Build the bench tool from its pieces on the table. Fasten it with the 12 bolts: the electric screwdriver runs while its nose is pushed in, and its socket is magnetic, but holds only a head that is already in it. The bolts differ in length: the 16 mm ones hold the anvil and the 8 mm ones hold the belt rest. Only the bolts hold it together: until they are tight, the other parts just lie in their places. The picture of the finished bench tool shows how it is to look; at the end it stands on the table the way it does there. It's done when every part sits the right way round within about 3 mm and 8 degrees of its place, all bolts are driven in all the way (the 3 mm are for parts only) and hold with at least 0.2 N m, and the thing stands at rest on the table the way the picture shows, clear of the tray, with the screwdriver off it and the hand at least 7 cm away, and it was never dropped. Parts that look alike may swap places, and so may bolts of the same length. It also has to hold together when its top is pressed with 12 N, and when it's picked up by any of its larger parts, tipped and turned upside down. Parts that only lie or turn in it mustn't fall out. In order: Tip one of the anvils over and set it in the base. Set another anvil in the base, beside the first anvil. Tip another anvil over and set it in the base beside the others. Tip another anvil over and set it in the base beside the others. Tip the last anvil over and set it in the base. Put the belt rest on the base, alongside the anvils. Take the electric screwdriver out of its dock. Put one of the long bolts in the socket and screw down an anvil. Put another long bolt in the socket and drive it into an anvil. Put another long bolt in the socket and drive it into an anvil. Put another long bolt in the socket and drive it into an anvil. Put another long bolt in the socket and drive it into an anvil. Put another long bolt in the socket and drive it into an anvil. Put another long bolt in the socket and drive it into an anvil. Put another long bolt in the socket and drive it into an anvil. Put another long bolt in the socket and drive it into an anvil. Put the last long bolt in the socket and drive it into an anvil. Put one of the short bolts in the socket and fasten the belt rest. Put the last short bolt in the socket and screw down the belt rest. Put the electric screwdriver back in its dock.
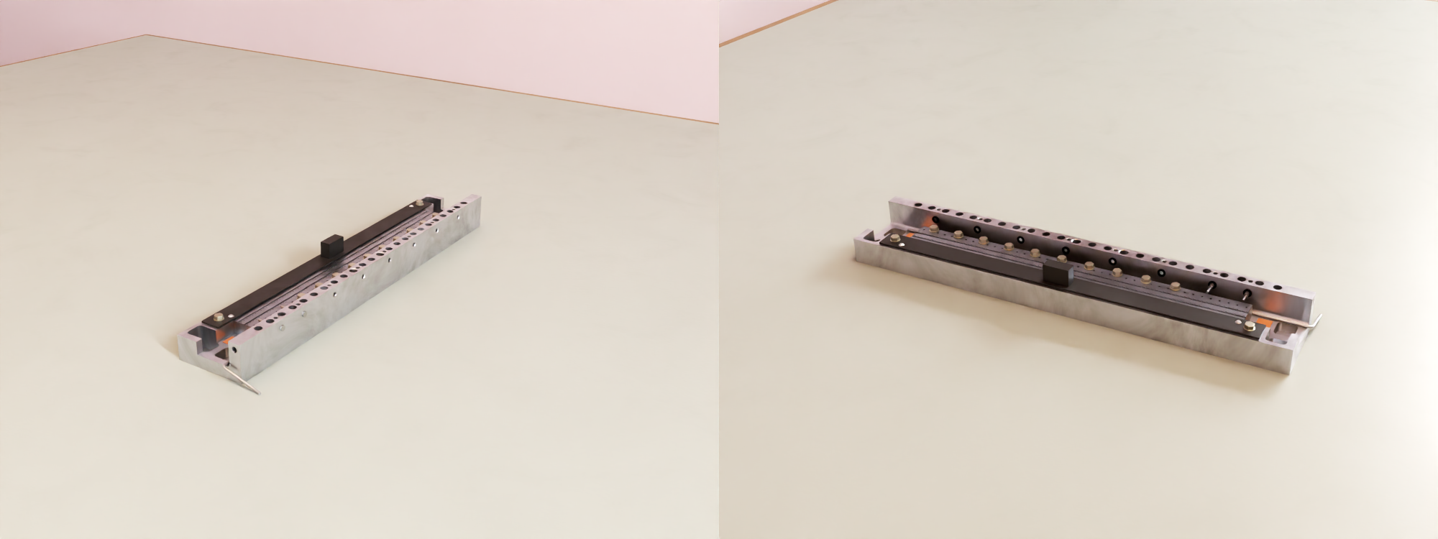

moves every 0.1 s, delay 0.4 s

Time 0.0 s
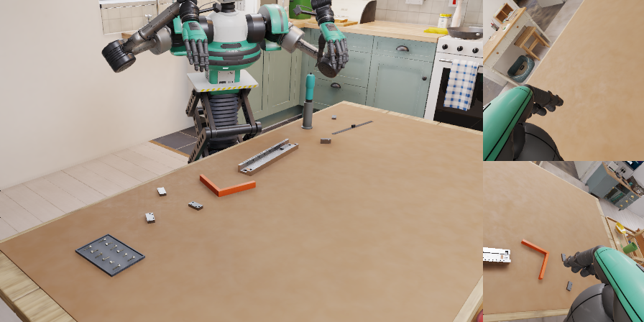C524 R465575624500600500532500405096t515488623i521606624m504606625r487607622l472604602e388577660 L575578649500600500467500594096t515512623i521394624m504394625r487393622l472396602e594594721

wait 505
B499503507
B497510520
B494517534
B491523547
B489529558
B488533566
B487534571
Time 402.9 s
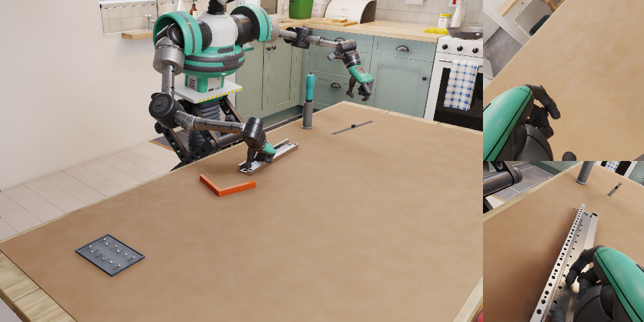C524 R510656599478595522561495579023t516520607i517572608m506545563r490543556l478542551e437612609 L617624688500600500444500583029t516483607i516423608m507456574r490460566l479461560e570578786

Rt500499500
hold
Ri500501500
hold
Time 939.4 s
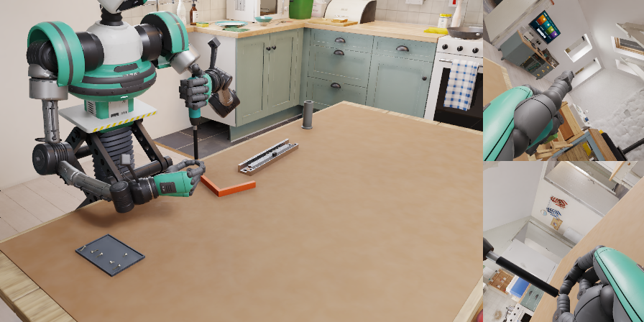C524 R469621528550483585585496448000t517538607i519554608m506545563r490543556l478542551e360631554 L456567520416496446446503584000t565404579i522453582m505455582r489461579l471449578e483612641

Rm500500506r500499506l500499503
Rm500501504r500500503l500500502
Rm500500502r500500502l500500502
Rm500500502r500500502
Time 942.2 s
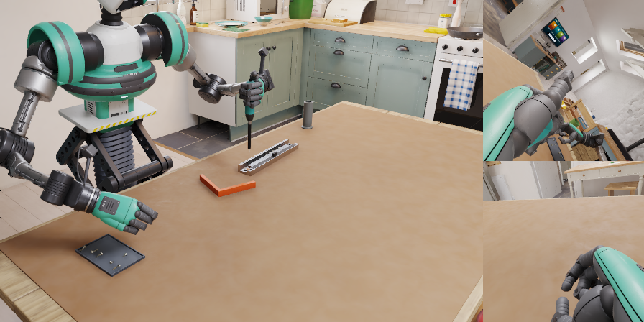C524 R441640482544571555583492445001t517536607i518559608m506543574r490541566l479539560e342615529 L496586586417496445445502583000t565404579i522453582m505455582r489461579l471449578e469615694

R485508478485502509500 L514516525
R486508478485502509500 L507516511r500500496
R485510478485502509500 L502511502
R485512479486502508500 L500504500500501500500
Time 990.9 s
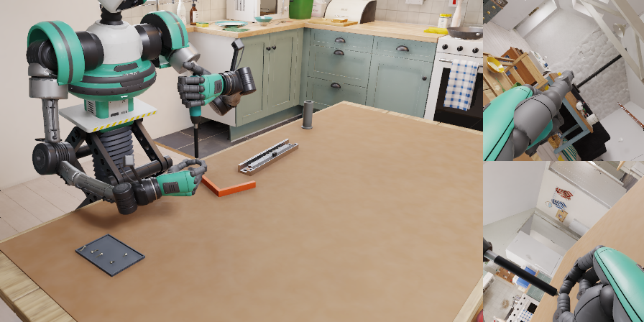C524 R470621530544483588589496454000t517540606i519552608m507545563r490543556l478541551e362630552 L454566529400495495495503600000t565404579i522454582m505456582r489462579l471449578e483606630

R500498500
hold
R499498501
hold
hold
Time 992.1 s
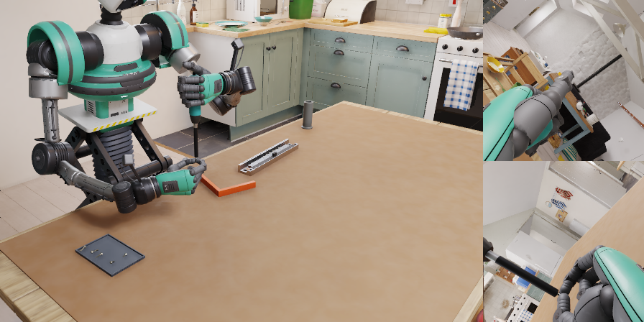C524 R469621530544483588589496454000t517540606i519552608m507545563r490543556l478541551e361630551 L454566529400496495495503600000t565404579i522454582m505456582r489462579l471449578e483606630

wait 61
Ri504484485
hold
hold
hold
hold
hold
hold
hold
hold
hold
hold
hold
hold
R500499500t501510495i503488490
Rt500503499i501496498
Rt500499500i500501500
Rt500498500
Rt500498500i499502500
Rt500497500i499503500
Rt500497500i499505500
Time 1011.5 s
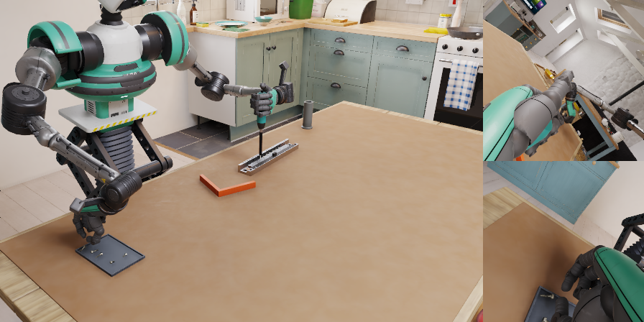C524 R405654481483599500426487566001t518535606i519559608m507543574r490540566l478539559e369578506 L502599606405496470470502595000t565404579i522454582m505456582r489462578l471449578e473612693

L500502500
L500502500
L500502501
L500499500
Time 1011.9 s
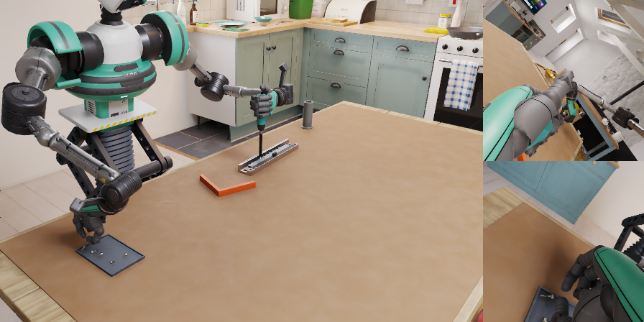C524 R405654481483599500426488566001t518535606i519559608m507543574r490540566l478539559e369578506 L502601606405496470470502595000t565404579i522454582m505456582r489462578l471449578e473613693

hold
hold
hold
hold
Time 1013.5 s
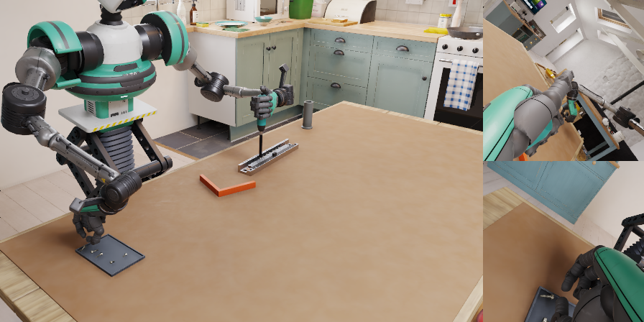C524 R404654481483599500426488566001t518535606i519559608m507543574r490540566l478539559e369578506 L502601606405497470470502595000t565404579i522454582m505456582r489462578l471449578e473613692

hold
L501503500
hold
L501504500
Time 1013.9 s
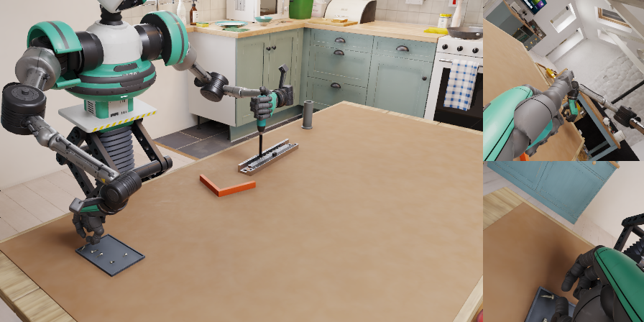C524 R404654481483599500426488566001t518535606i519559608m507543574r490540566l478539559e369578506 L502602606405497470470502595000t565404579i522454582m505456582r489462579l471449578e473613692

Lr499500496
hold
hold
L500503500
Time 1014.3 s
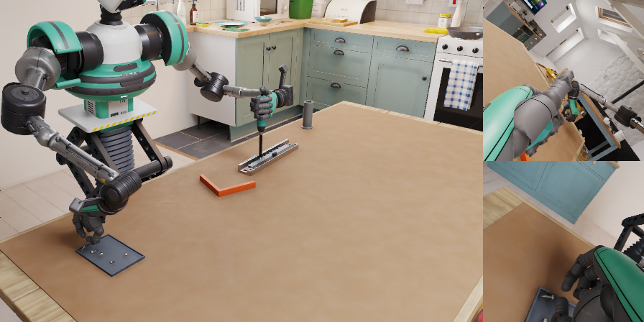C524 R404654481483599500426488566001t518535606i519559608m507543574r490540566l478539559e369578506 L502602606405497470470502595000t565404579i522454582m505456582r489462579l471449578e473613692

L500504500
hold
hold
hold
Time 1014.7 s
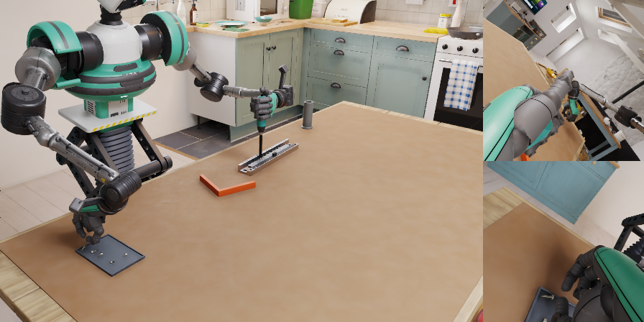C524 R404654481483599500426488566001t518535606i519559608m507543574r490540566l478539559e369578506 L502602606405497470470502595000t565404579i522454581m505456582r489462578l471449578e473613692

hold
L501504501
hold
hold
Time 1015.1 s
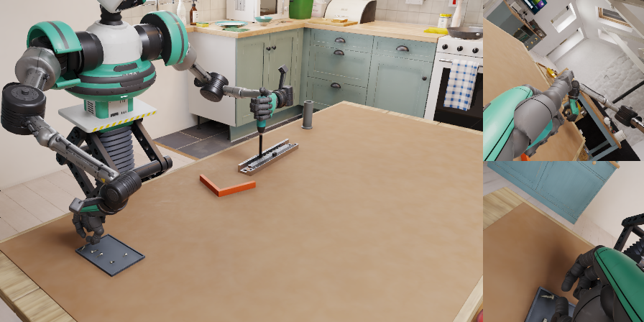C524 R404654481483599500426488566001t518535606i519559608m507543574r490540566l478539559e369578506 L502603606405497470470502595000t565404579i522454581m505456582r489462578l471449578e473613692

hold
hold
L501504500
hold
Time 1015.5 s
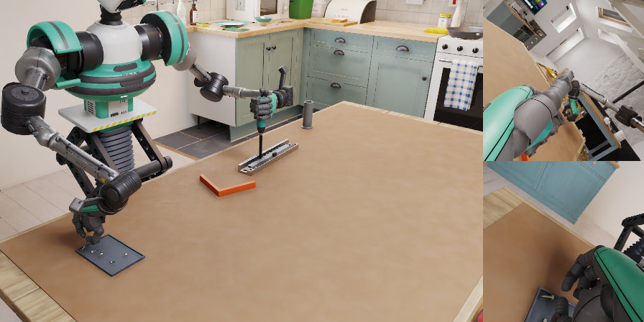C524 R404654481483599500426488566001t518535606i519559608m507543574r490540566l478539559e369578506 L502603606405497470470502595000t565404579i522454581m505456582r489462578l471449578e473613692

hold
hold
hold
L500504500
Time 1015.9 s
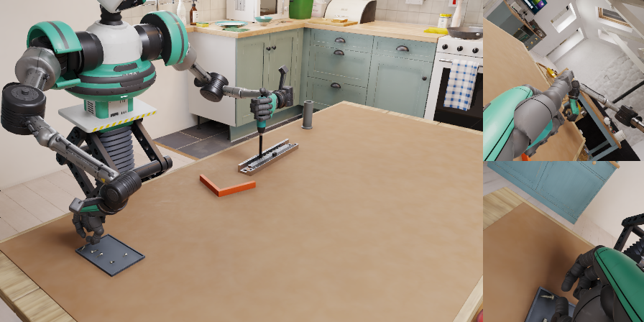C524 R404654481483599500426488566001t518535606i519559608m507543574r490540566l478539559e369578506 L502603606405497470470502595000t565404579i522454581m505456582r489462578l471449578e473613692

hold
hold
hold
hold
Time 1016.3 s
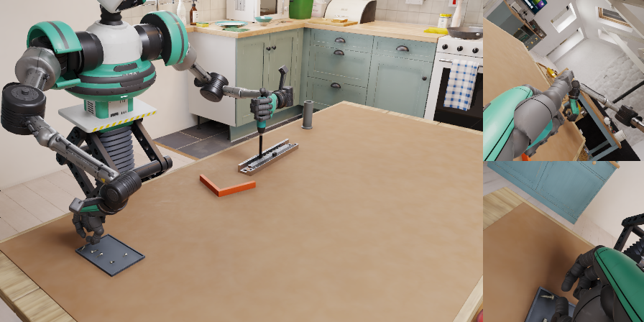C524 R404654481483599500426488566001t518535606i519559608m507543574r490540566l478539559e369578506 L502603606405497470470502595000t565404579i522454581m505456582r489462578l471449578e473613692

L501504500
hold
hold
hold
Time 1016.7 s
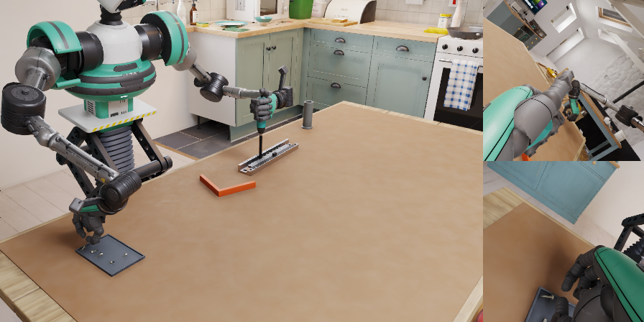C524 R404654481483599500426488566001t518535606i519559608m507543574r490540566l478539559e369578506 L502603606405497470470502595000t565404579i522454581m505456582r489462578l471449578e472613692

hold
L500504500
hold
hold
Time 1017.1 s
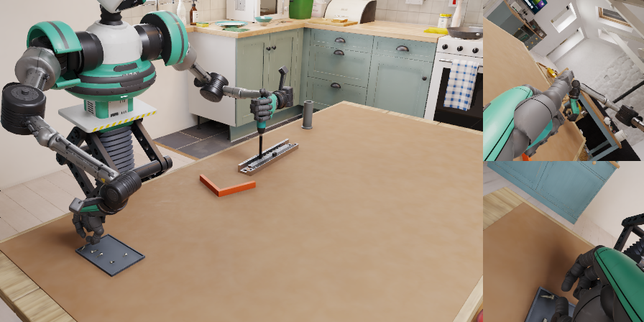C524 R404654481483599500426488566001t518535606i519559608m507543574r490540566l478539559e369578506 L502603606405497470470502595000t565404579i522454581m505456582r489462578l471449578e473613692

hold
L501504501
hold
Ll500501499
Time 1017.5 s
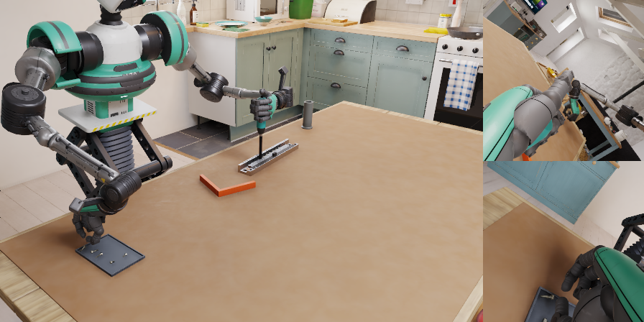C524 R404654481483599500426488566001t518535606i519559608m507543574r490540566l478539559e369578506 L502604606405497470470502595000t565404579i522454581m505456582r489462578l471449578e472613692

hold
hold
hold
hold
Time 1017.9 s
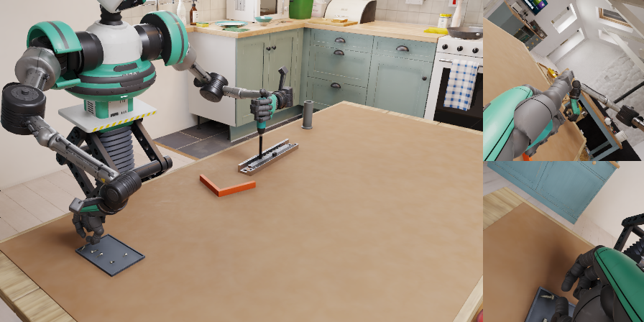C524 R404654481483599500426488566001t518535606i519559608m507543574r490540566l478539559e369578506 L502604606405498469469503595000t565405579i522454582m505456582r489462579l471449578e472613692

Le479534460
hold
hold
hold
hold
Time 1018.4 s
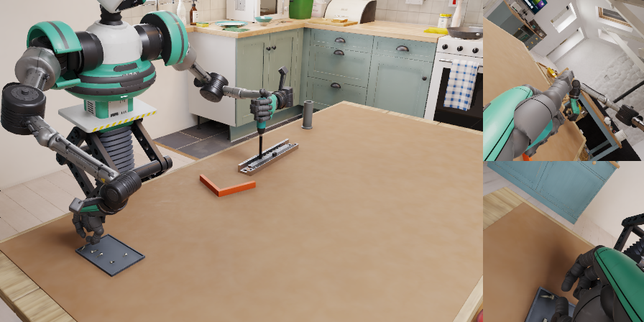C524 R404654481483599500426488566001t518535606i519559608m507543574r490540566l478539559e369578506 L502604606405497469469503595000t565405579i522454582m505456582r489463579l471449578e469619686

hold
hold
hold
hold
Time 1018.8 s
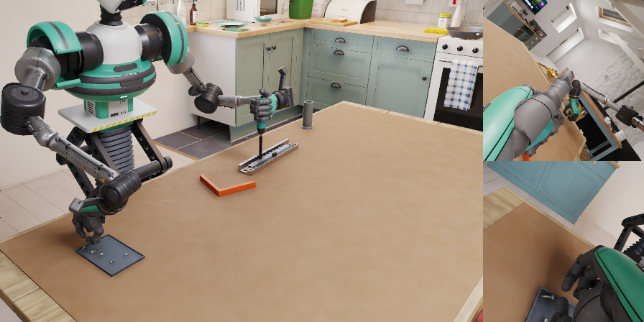C524 R404653481483599500426488566001t518535606i519559608m507543574r490540566l478539559e369578506 L502604606405498470470503595000t565405579i522454582m505456582r489463579l471449578e467622682

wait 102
L501500500
L502485501
L502470502
L501470502
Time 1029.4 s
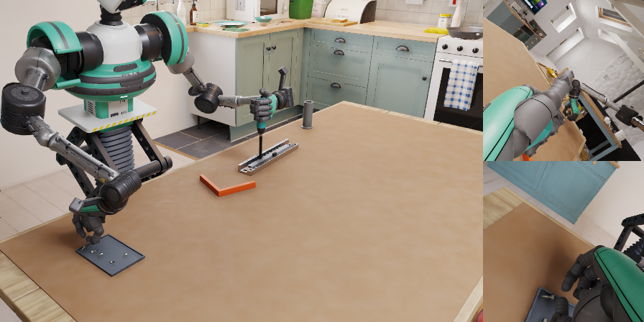C524 R404654481483599500426488566001t518535606i519559608m507543574r490540566l478539559e369578506 L502604606405498470470503595000t565405579i522454582m505456582r489463579l471449578e468622682

L499481501
L499491500
L499496500
hold
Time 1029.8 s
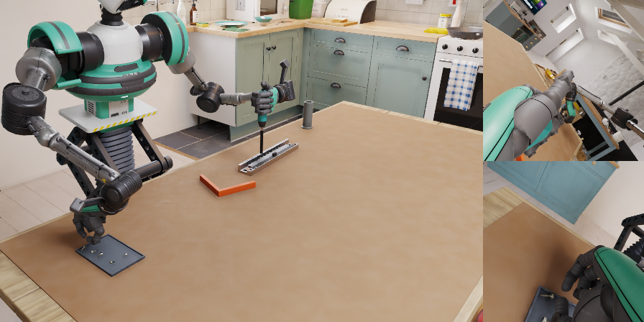C524 R405654481483599500426487566001t518535606i519559608m507543574r490540566l478539559e369578506 L503595607405497470470502595000t565404579i522454582m505456582r488463578l471449578e470620683

hold
hold
hold
hold
hold
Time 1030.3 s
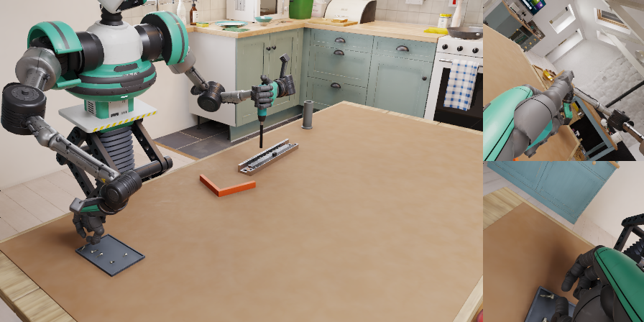C524 R405654481483599500426488566001t518535606i519559608m507543574r490540566l478539559e369578506 L502593607405496470470502595000t565404579i522454582m505456582r488463578l471449578e470620683

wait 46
R500498500
R500488499500501500500
R500479498500503500500e497489497
R501482498500508501500
R502489497499515502500e505494500
R502496498499518502500
R501499498499518502500
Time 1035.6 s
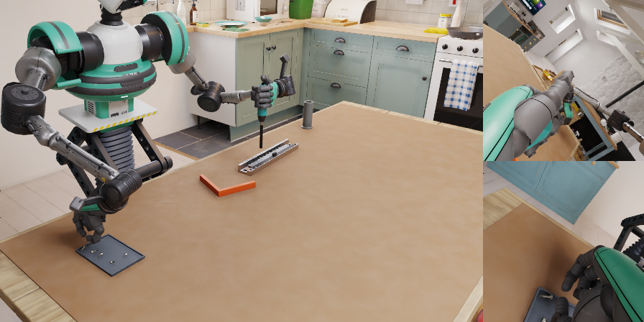C524 R405649481483599500427487567001t518535606i519559608m507543574r490540566l478539559e368576505 L502593607405496470470502595000t565404579i522454582m505456582r488463578l471449578e470620683

R501501499500518502500
R502500499499518502500
R502500499499518503500
R502500498499518502500
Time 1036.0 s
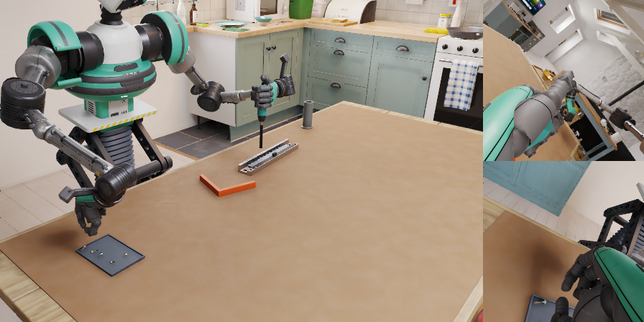C524 R405646480481598503446487583001t518535606i519559608m507543574r490540566l478539559e370575505 L502593607405496470470502595000t565404579i522454582m505456582r488463578l471449578e470620683

R502500498499519502500
R501501498499518502500
R500501498498518502500
R501500498498518502500
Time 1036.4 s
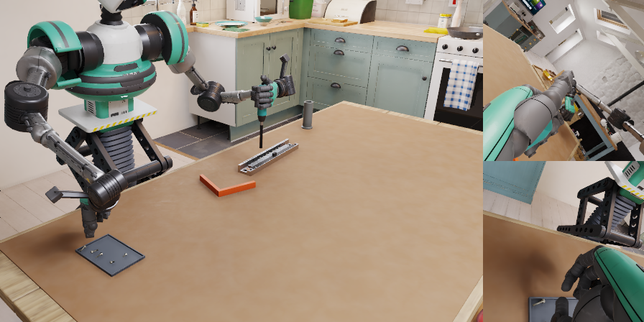C524 R406647479479597507468486594001t518535606i519559608m507543574r490540566l478539559e371577506 L502593607405496470470502595000t565404579i522454582m505456582r488463578l471449578e470620683

R502499497499518502500
R502500497499518502500e495498499
R501500498499518502500
R501500498499518502500
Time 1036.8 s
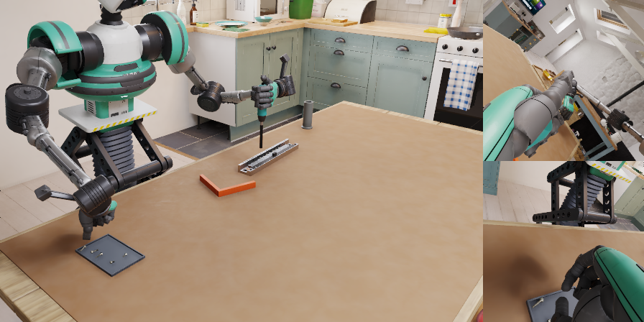C524 R407647479478597511496488599001t518535606i519559608m507543574r490540566l478539559e370579506 L502593607405496470470502595000t565404579i522454582m505456582r488463578l471449578e470620683

R501500498499519502500
R501500498499519502500
R501500497499518502500
R501500498499518502500
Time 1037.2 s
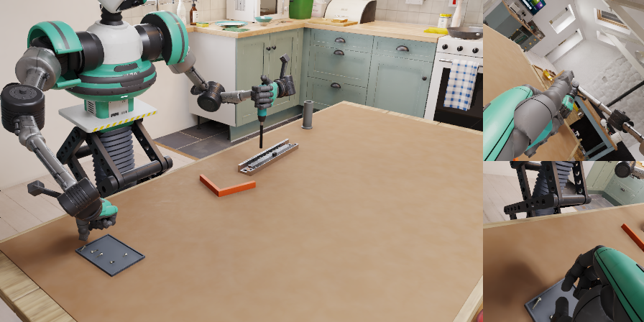C524 R408647478478596515523490597001t518535606i519559608m507543574r490540566l478539559e367578505 L502593607405496470470502595000t565404579i522454582m505456582r488463578l471449578e470620683

R501500498499518502500
R501500498498518502500
R501500498498518501500
R501500498499518501500
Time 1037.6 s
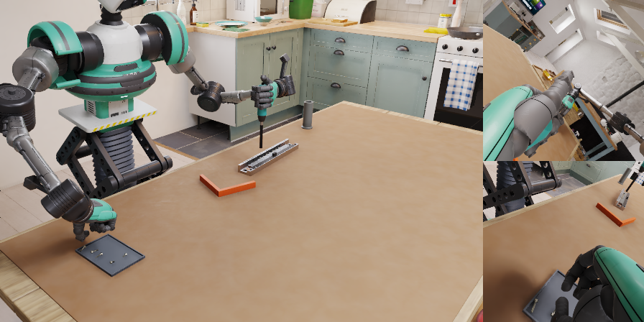C524 R409647477480596520549492587001t518535606i519559608m507543574r490540566l478539559e360578505 L502593607405496470470502595000t565404579i522454582m505456582r488463578l471449578e470620683

R501500498499519502500
R501499498499519502500
R500500497499518502500
R500501497499518502500
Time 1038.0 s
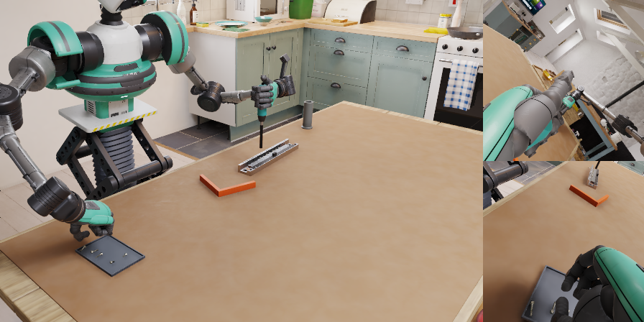C524 R409647476483596523573496568001t518535606i519559608m507543574r490540566l478539559e352578505 L502593607405496470470502595000t565404579i522454582m505456582r488463578l471449578e470620683

R501500498499518502500
R501499498498518502500
R501500498498518502500
R501501498499518502500
